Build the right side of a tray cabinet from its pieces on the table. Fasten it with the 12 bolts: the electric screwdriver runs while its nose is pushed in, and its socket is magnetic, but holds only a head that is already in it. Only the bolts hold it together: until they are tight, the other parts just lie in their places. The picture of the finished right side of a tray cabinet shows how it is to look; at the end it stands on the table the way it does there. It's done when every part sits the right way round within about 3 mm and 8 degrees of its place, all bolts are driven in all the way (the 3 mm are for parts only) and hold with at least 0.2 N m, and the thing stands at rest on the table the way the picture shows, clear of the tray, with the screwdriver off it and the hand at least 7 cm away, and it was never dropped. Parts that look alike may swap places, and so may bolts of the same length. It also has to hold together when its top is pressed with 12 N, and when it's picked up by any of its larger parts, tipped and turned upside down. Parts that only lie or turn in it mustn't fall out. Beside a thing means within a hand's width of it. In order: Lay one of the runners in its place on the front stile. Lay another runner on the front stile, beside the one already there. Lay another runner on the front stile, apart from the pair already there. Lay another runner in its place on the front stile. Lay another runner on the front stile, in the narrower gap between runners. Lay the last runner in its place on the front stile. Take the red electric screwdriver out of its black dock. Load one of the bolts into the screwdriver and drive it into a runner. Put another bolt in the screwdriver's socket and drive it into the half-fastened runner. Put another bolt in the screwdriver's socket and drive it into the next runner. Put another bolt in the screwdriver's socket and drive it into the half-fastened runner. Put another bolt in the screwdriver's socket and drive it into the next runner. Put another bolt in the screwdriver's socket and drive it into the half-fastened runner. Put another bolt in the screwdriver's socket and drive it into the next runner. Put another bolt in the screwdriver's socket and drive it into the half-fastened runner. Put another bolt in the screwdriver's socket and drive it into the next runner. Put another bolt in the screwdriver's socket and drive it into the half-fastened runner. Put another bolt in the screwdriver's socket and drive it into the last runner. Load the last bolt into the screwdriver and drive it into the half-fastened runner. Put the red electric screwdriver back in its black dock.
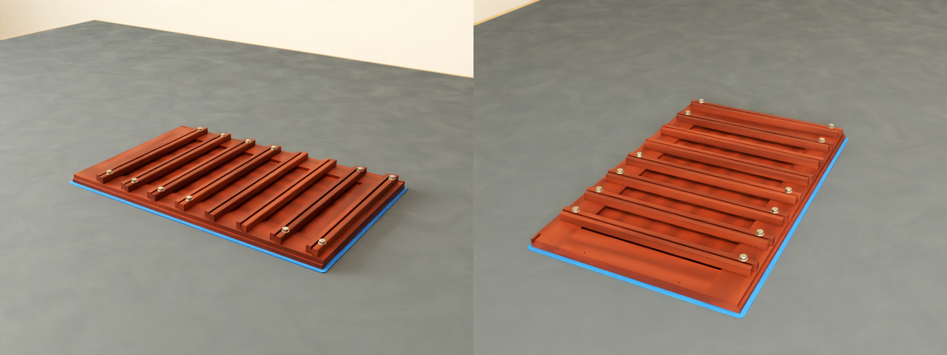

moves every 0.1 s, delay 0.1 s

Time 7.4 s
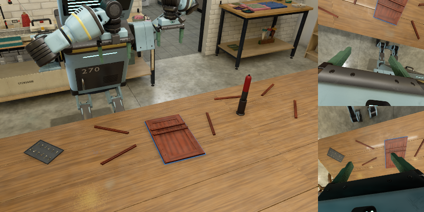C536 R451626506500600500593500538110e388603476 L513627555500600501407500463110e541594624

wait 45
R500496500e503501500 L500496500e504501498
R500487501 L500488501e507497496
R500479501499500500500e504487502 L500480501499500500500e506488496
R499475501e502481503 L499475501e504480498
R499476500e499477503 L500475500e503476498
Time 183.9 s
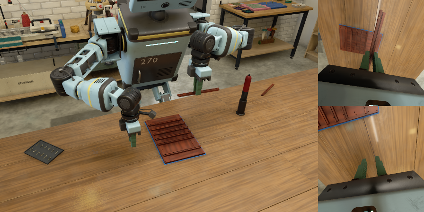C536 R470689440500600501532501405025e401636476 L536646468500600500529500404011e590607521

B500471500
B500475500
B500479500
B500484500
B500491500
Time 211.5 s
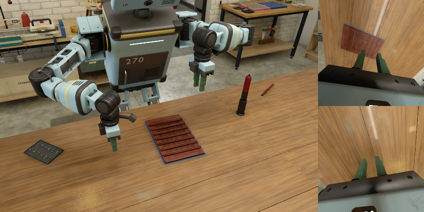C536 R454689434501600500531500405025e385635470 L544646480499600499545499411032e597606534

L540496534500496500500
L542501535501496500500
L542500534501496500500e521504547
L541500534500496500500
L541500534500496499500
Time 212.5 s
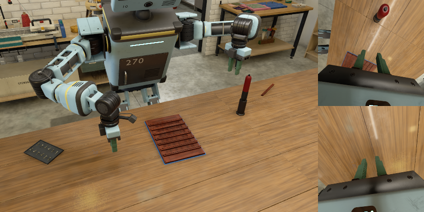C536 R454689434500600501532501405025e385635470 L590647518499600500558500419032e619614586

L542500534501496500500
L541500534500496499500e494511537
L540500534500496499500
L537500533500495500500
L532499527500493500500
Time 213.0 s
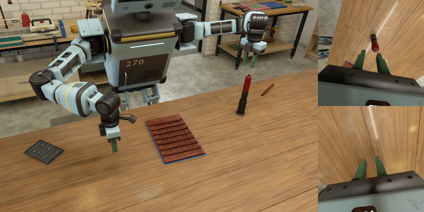C536 R453690434500600501532501405025e385637470 L613647537499600499564500424032e617620609

L525501521501493499500e495505515
L516501513501494499500
L509500506500495500500
L504499502500497500500
hold
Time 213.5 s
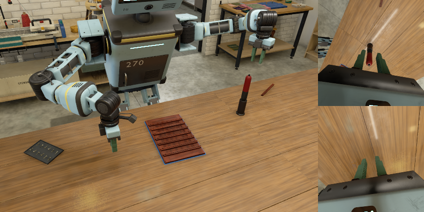C536 R454689434500600501532501405025e385637469 L625647546499600499573500432032e614621617

hold
hold
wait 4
B500501500
B498504500
B496509500
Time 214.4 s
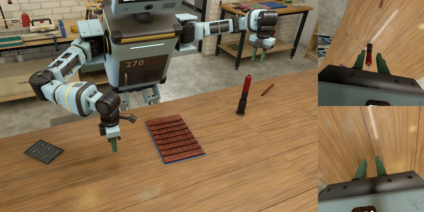C536 R454689434500600501532501405025e385637469 L626647547499600500573500432032e614621617

B494514500
B492518501
B491522501
L500500501 B489526501
B488529500
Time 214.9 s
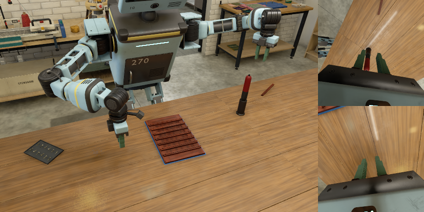C536 R461689441501600501532501405025e392637475 L633647554499600500574500432032e621621624

B486532501
B485534501
B485535501
B485536501
B485536501
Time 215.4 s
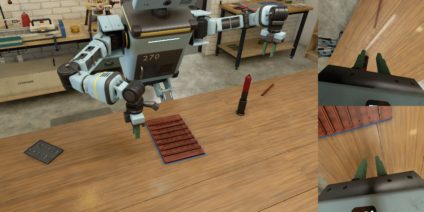C536 R477689455500600501532501405025e406637489 L648647569499600500574500433032e635621638

B485536501
B485535501
B486533501
B487530500
B489527500
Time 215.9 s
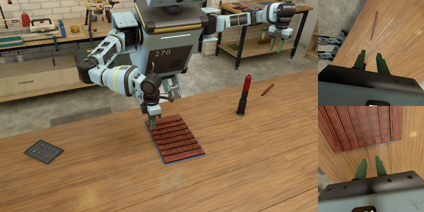C536 R493689469500600501532501405025e422637503 L664647584499600500574500433032e650621653

B490523501
B491519501
B493516500
B496511500
B498506500
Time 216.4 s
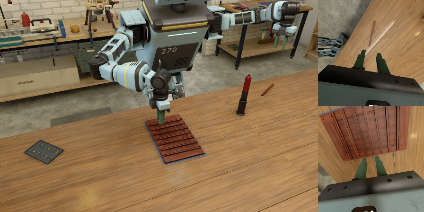C536 R502689478500600501532501405025e432637512 L672647592499600499574500433032e660621662

hold
hold
hold
hold
hold
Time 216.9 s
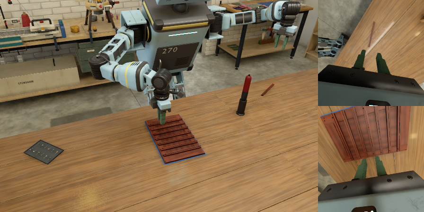C536 R502689478500600501532501405025e433637513 L673647593499600500574500433032e661621663

hold
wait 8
L500501500
L500506500
L501513500
L501523500
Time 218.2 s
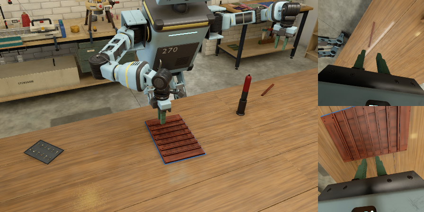C536 R502689478500600501532501405025e433637513 L673649593499600500574500433032e661621664

L500533500
L500542500
L500548500
L500551501
L500552502
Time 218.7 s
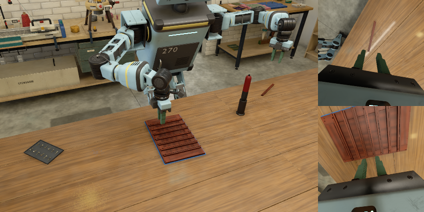C536 R502689478500600501532501405025e433637513 L673670593499600500574501433032e659622668

L500552501
L500551500e502505497
L500546500
L500539500
L500528500
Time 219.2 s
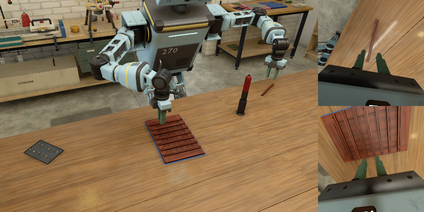C536 R502689478500600501532501405025e433638513 L673698593499600500574501433032e659623667

L500518500
L500508500
L500502500
hold
hold
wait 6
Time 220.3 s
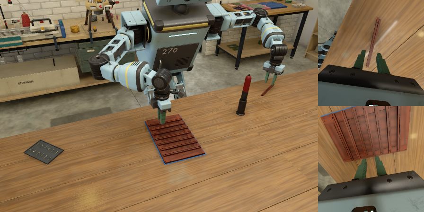C536 R502689478500600501532501405025e433637513 L673705593499600500574500433032e660624665

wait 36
L500501500
L500505499
L500510498
L499515498
L499518498
L499519497500499500500
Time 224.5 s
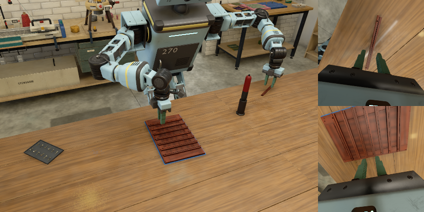C536 R502689478500600501532501405025e433637513 L673710592499600500574500433032e661625663

L499517498
L499512499
L500507500
hold
hold
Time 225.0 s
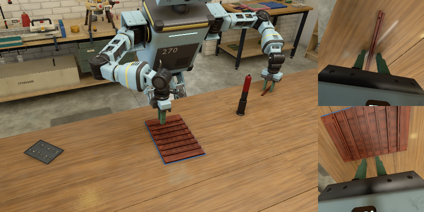C536 R502689478500600501532501405025e433637513 L673717592499600500575500434032e662626659

L500500500500500500468
hold
hold
L500500500
hold
hold
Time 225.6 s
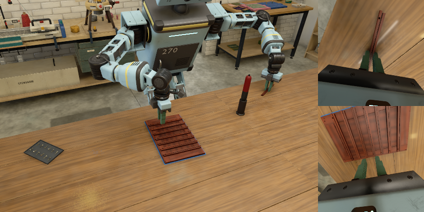C536 R502689478500600501532501405025e433637513 L673717592499600500575500434011e662626659

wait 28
L500498500
L500495500
L500490500
L500484500
L500476500
L500468499500501500500
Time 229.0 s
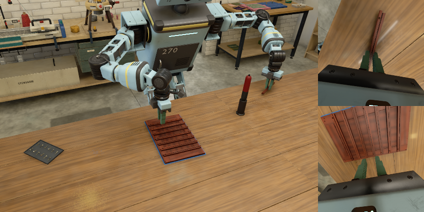C536 R502689478500600501532501405025e433637513 L673712592499600500575500434011e662625661

L500462500
L500457500500501500500
L500452500500502500500e496499510
L500449501501503501500
L501448501501502501500
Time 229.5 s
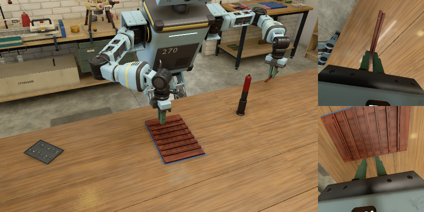C536 R502689478500600501532501405025e433638513 L673690591500600499573500432011e659623667

L500448500500502500500
L499449499500502500500
L499449499501502500500
L496453496501503500500
L489460493500503500500
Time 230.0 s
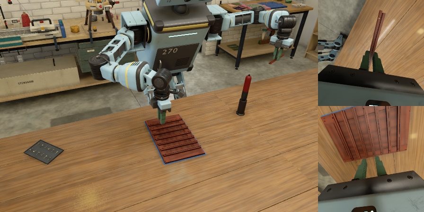C536 R502689478500600501532501405025e433638513 L673661592499600499570500429011e660622666

L479470489500503500500
L470481484500503500500
L463490480500504501500e508495478
L458497477501504501500
L455500476500504500500e507494471
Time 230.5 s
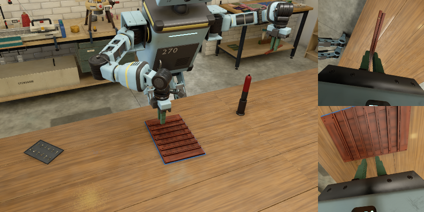C536 R502689478500600501532501405025e433637513 L659646585499600499565500424011e663621656

L454502475500505500500
L453500475500505501500e506493463
Re499504499 L453501476500504501500
L454499476499504500500e502491457
Re499505499 L454501476500504501500
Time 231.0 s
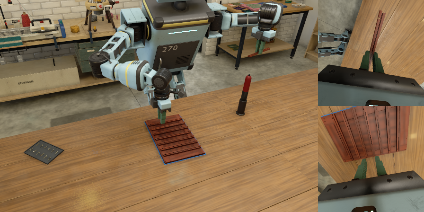C536 R503689478501600500532500405025e433636513 L634646572500600500559500419011e666619636

L453497475499504501500e495486452
L453502476501505501500
L454498476500505500500
L453501476500504500500
L453500475499504501500e479490450
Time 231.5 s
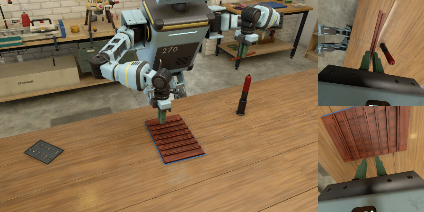C536 R502689478500600501532501405025e433636513 L607646559500600501552501414011e662613608

L453500475499504501500
L453500476500504500500
L454500475500504500500
L455502475499505501500
L456504476499505501500e466495465
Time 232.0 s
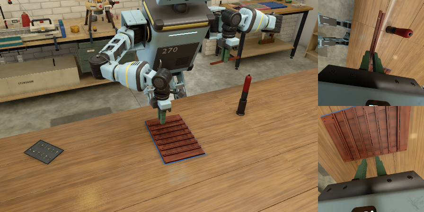C536 R502689478500600501532501405025e433637513 L581646546500600501545501411011e647609581

Re500500500 L461509479500504500500
L470518484500504500500e476505478
Re499505499 L480531490500504501500
L490536494498503501500e495517493
L498549498500503500500
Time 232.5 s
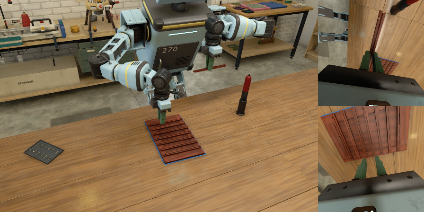C536 R502689478501600500532500405025e433636513 L562654536499600500537501407011e632611566

L500548499499504500500
L500549501500503500500
L500543501500502500500
L500533501500502500500
L499522500
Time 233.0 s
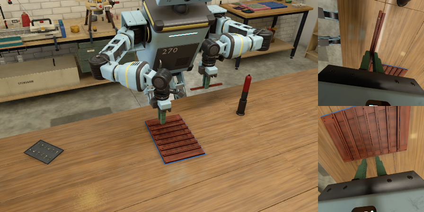C536 R502689478500600501532501405025e433637513 L561680535500600501532501405011e632626565

L500512500500501500500
L500505500
L500501500
hold
hold
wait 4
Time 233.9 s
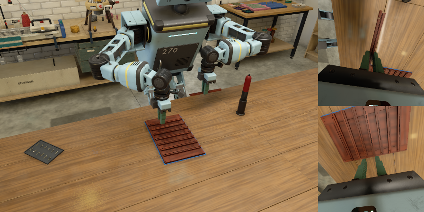C536 R502689478500600501532501405025e433637513 L561687535499600501531501405011e632629565

B500498500
B500495500
B500490500
B500485500
B500480500
B500477500
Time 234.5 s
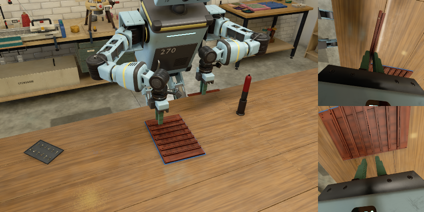C536 R499689477500600501532501405025e429637511 L557687534499600501531501405011e628629564

B500473500
B500470500
B500468500
B500466500
B500464501
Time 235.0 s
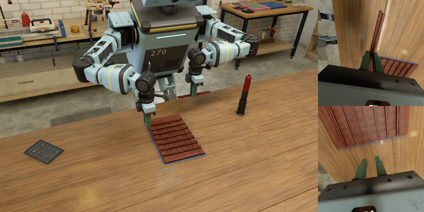C536 R484689471500600501532501405025e415637506 L543687529499600501531501405011e614629558

B500464501
B500464500
B501465500
B501466500
B500467500
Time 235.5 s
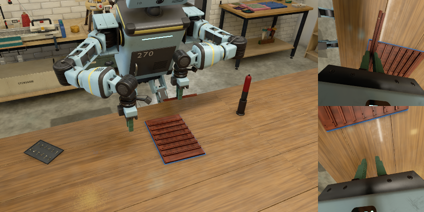C536 R466689464500600501533501405025e396637499 L524687522500600501531501405011e595629551

B500470500
B500473500
B500476500
B500480500
B500485500
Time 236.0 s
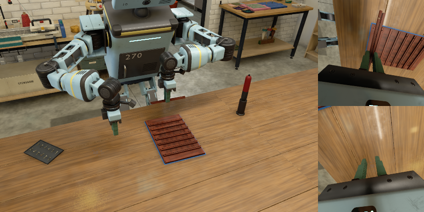C536 R450689458500600501533501405025e381637493 L509687516500600501531501405011e580629546

B500490500
B500494500
hold
hold
hold
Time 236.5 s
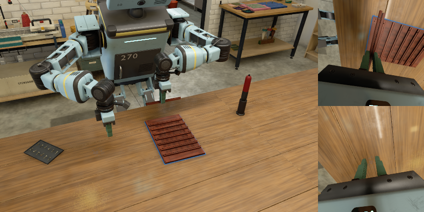C536 R446689457500600501533501405025e376637491 L504687514500600501531501405011e575629544

hold
hold
hold
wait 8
L500501500
L500506500
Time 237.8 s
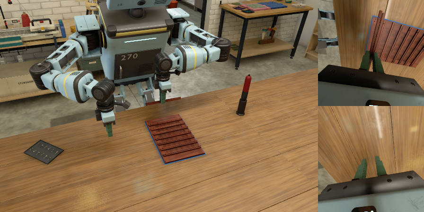C536 R446689457500600501533501405025e377637491 L504687514499600501531501405011e575629544

L501513500
L501522500
L501530501
L501535501
L502535501
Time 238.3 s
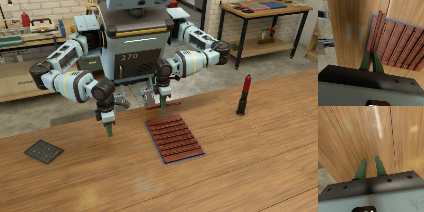C536 R446689457500600501533501405025e377637491 L505696514500600501531501405011e575635544

L502530501
L501523500
L500515500
L499509500
hold
